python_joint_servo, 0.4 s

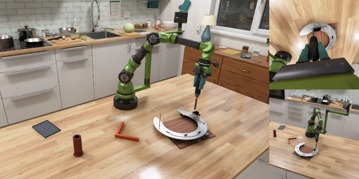R joints -39 29 -13 70 -33 104 90, 411 219 241, -1 -15 -99, 100 -9 0, 31. Camera 1101 -796 747, -71 56 -42, 61 79 3
arm.servo_j([-0.688, 0.505, -0.227, 1.223, -0.577, 1.815, 1.576])
arm.gripper.move(0.031)

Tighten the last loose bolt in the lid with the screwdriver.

arm.servo_j([-0.688, 0.506, -0.227, 1.227, -0.574, 1.809, 1.579])
arm.gripper.move(0.000)
